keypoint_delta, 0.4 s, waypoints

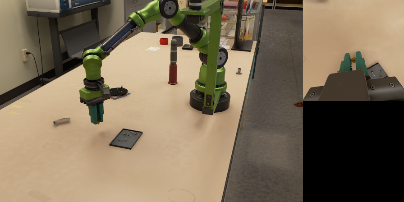R -194 527 1014, 0 100 0, 72 0 70, 15. Camera 576, 0 41 91, 100 0 0

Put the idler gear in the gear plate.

R498460635498500509499500490
